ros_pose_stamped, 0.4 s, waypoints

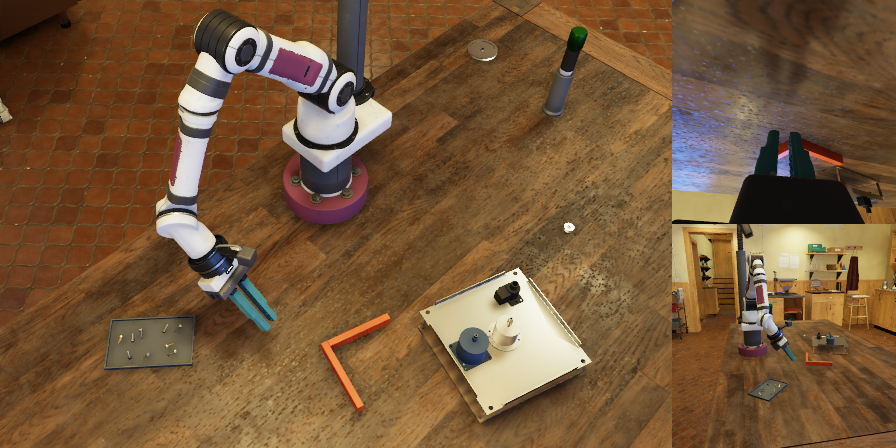R 171 -304 824, 54 20 -82, -29 96 4, 10. Camera 673 -657 1880, -42 44 -79, 70 71 2
pose: {position: {x: 0.1712, y: -0.3040, z: 0.8235}, orientation: {x: -0.132, y: 0.944, z: 0.064, w: 0.295}}
gripper: {position: 0.0101}

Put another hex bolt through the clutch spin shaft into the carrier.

pose: {position: {x: 0.0999, y: -0.3829, z: 0.8149}, orientation: {x: 0.132, y: 0.920, z: -0.040, w: 0.367}}
